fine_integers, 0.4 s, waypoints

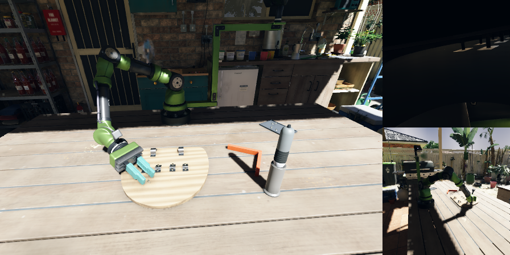R 482 -88 35, 60 71 -37, -76 65 -1, 27. Camera 906 29 422, -88 5 -47, 7 100 -2
48171,-8773,3529,-8416,18071,5596,2741

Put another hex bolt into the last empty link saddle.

48092,-8712,3195,-8525,18127,5642,2739
